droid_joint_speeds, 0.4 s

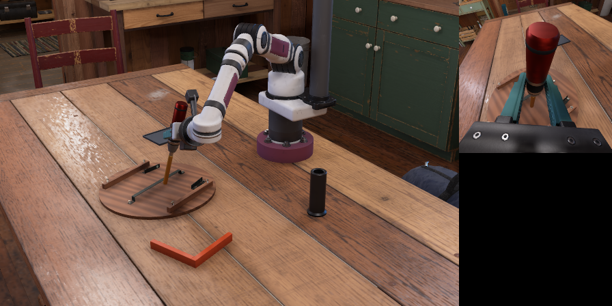R joints -36 61 63 -94 134 -75, 401 90 934, -9 -91 -41, -95 20 -22, 31. Camera 964 1347 1509, -45 -79 -41, -86 50 -2

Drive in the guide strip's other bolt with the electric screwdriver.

[0.21, 0.10, -0.38, 0.04, -0.54, -0.58, 1.00]
